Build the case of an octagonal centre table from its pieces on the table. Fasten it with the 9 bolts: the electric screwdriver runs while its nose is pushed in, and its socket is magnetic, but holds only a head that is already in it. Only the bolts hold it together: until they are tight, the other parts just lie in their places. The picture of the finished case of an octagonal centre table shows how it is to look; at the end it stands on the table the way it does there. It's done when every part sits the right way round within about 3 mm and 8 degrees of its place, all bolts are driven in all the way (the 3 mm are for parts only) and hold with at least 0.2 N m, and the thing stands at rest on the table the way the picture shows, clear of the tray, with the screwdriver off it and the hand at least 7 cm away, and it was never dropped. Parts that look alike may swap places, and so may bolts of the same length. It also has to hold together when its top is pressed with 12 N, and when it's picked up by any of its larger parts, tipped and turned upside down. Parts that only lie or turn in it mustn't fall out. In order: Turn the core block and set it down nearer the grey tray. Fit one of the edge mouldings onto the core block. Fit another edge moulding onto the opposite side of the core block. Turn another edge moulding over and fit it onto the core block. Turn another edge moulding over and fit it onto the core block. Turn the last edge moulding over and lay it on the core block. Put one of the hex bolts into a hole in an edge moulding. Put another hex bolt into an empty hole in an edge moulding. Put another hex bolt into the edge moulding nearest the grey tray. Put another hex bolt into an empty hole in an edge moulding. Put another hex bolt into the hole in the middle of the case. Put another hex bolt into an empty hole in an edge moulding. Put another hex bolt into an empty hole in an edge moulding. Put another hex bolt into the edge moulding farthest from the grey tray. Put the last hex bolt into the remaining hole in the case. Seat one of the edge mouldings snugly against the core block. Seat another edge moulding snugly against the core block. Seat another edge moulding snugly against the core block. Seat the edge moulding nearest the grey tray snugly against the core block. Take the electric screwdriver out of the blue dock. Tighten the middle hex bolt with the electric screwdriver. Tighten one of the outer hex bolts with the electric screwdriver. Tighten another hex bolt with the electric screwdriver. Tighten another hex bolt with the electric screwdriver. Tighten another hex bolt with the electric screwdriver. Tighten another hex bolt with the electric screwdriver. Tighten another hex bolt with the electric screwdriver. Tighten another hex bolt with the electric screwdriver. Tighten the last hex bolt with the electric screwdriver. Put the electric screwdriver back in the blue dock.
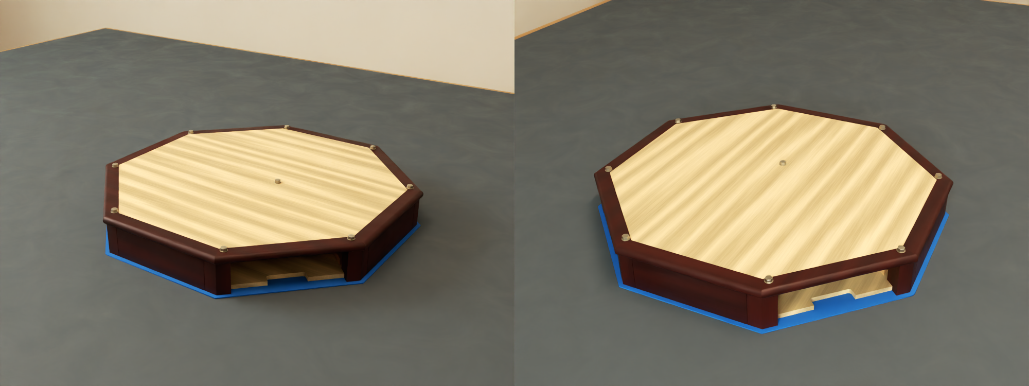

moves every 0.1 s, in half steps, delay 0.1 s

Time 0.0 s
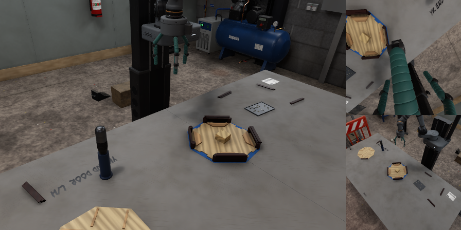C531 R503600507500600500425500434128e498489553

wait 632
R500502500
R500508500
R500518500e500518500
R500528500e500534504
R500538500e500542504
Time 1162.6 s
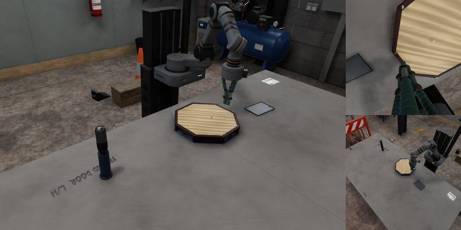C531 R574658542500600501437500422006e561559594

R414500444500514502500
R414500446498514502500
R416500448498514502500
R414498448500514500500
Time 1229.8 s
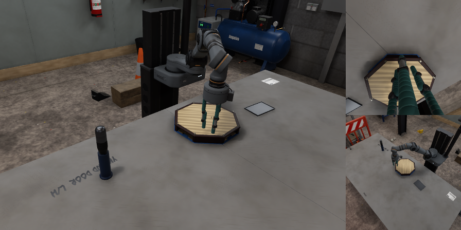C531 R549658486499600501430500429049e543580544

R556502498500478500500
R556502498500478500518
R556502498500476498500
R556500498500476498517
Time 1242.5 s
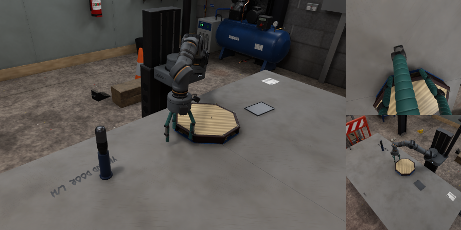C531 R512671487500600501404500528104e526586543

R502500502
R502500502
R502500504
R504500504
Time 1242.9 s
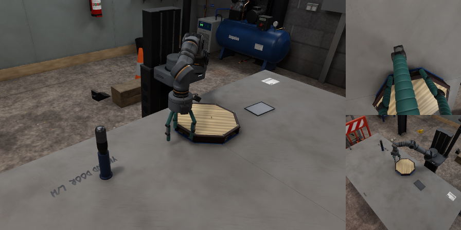C531 R513671488500600501404500528104e527585544

hold
hold
hold
hold
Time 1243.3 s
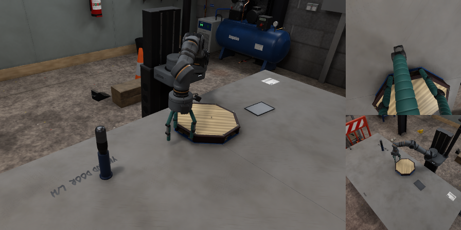C531 R513671488500600501404499528104e527585544

hold
hold
hold
hold
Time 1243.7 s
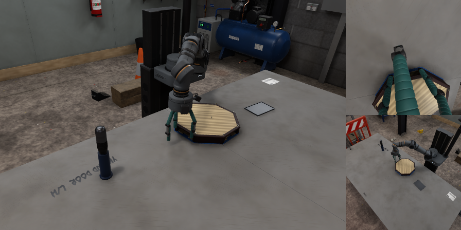C531 R513671488500600501404499528104e527585544

hold
hold
R500496498
R495486492
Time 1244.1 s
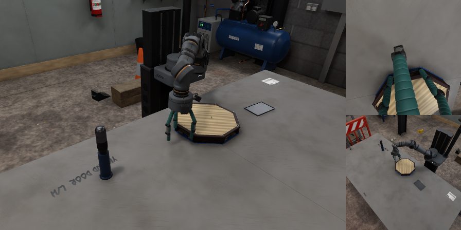C531 R513671488500600501404499528104e527585544

R493470492
R494454496
R505450512500510500500
R515458535500522500500
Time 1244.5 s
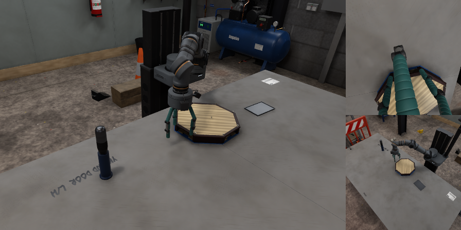C531 R513665487500600501404499528104e526583544

R527474562500542500500
R536488584500562500500
R541498593500574500500
R543500593502578500500
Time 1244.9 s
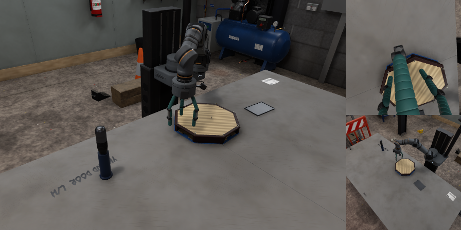C531 R518658499500600500417500556104e532575556

R543500593502576500500
R541502595504576500500
R541500597504576500500
R541500595502576502500
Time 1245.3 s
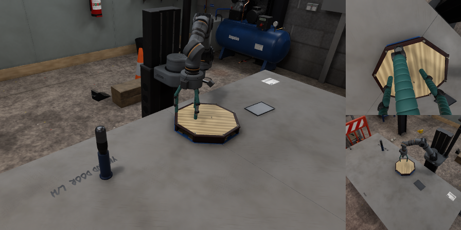C531 R527659520500600499462501593104e540568575

R541502595502576502500e526480586
R543502595502576500500
R543500595502578500500
R541500593502578500500
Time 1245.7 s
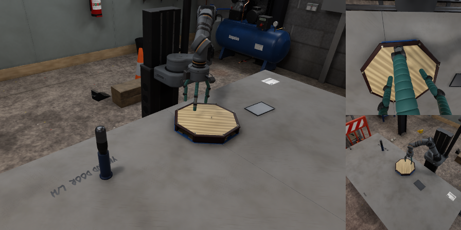C531 R536659541500600499520501598104e545562595

R541502593504576500500
R541500593504574500500
R536508580502564500500
R526520560502548500500
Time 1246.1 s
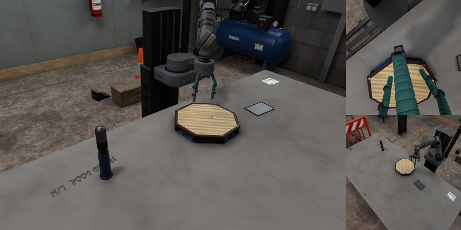C531 R545659561500600500571500571104e549557613

R517530539502530500500
R510538521502518500500
R507542512502510500500
R502540504
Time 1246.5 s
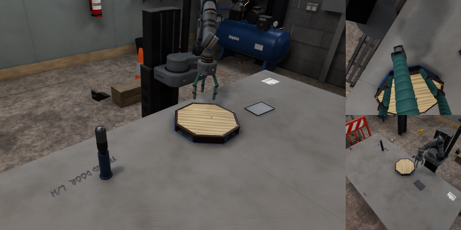C531 R549665571500600500587500550104e550556618

R502528502
R500512500
hold
hold
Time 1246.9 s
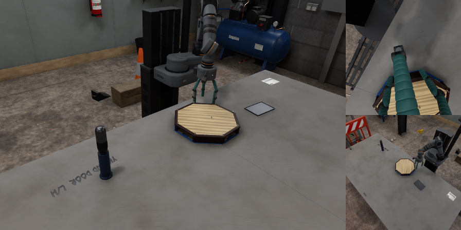C531 R550671571500600500588500548104e550558615

R500500500
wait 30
R500498498
R498496494
R497496492
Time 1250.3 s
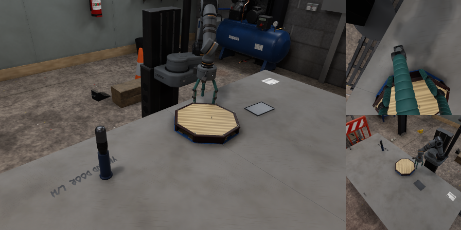C531 R550671571500600500587500548104e550558615

R497498492
R500500494
hold
R500500496
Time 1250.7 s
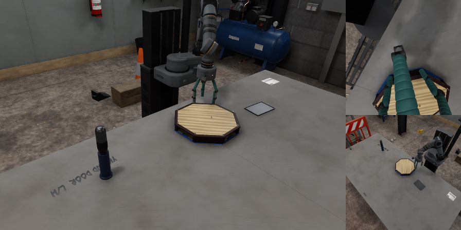C531 R549671569500600500587500548104e550558614

R500500496
hold
hold
hold
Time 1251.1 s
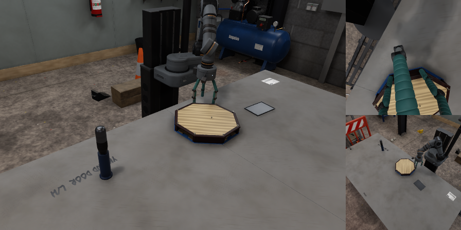C531 R549671569500600500588500548104e550558613

R500500498
hold
hold
hold
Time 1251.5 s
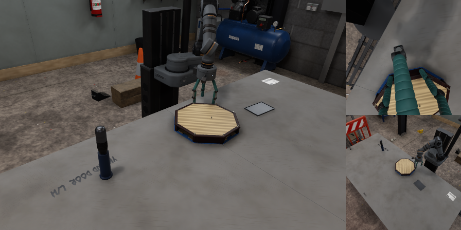C531 R549671569500600500588500548104e550558613

hold
hold
hold
R500498500
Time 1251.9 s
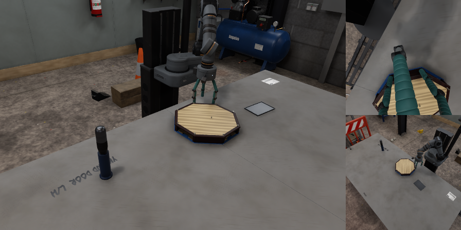C531 R549671569500600500588500548104e550558613

R500490506
R501476512
R501458510
R504450502500494500500
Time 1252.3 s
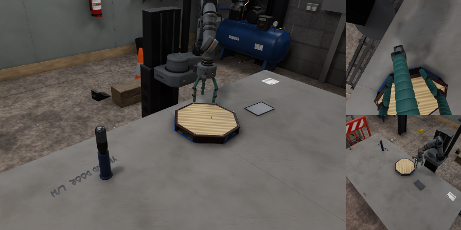C531 R549667571500600500587500548104e550557616

R512458495502476500500
R518472493502454500500
R519488491500430500500e504508502
R522498492500412500500
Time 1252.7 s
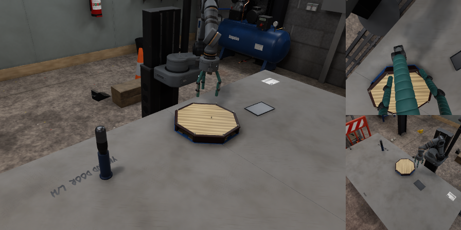C531 R552659569500600500573500569104e551555620

R522500492500406500500
R521500490500406500500
R519502491500404500500
R520500493500404500500
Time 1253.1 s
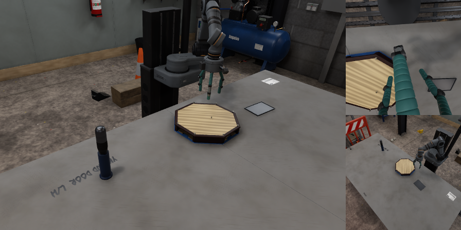C531 R557659568499600500510500600104e552556619

R520500493500406500500
R519500491500406500500
R521500490500406498500
R522500492500406498500
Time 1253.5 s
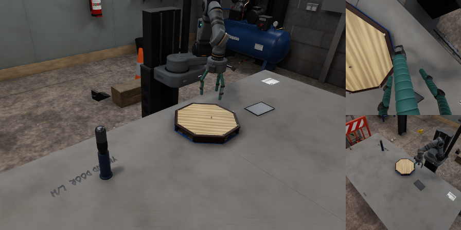C531 R561659566499600500441499581104e554557617

R520500493500406500500
R519500491500406500500e506510494
R519500491500406500500
R520500493500406500500
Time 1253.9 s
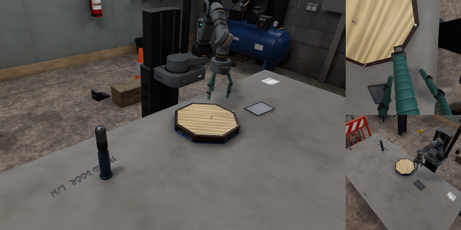C531 R566659564500600500402499521104e555558616

R521500490500404500500
R521500490500404500500
R520500493500406498500
R520500493500406498500
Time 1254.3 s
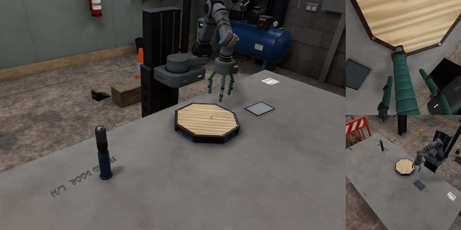C531 R570659562499600500413499451104e558558614

R521500490500406500500
R521500490500406500500
R519500491500406500500
R519500491500406500500e509508491
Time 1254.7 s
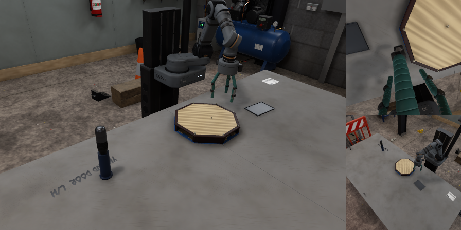C531 R575659560500600500467500406104e560559611

R521500490500406500500
R522500492500406500500
R519500491500404500500
R519500491500406500500
